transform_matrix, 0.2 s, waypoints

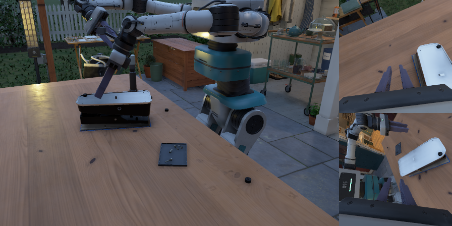R 503 -160 1081, -43 66 -62, 51 -39 -76, 30. L 634 174 963, 48 -12 -87, -27 -96 -1, 28. Base. Camera 757 1156 1282, -34 -86 -38, -93 37 0
right matrix: 0.746 0.512 -0.426 0.503 0.644 -0.393 0.656 -0.160 0.168 -0.764 -0.623 1.081; gripper: 0.030
left matrix: 0.834 -0.269 0.482 0.634 -0.240 -0.963 -0.122 0.174 0.497 -0.015 -0.867 0.963; gripper: 0.028
base: 0.000 0.000 0.000

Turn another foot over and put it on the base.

right matrix: 0.764 0.495 -0.414 0.502 0.624 -0.404 0.669 -0.177 0.164 -0.769 -0.618 1.079
left matrix: 0.831 -0.294 0.472 0.640 -0.264 -0.956 -0.131 0.153 0.490 -0.015 -0.872 0.961
base: 0.000 0.000 -0.001
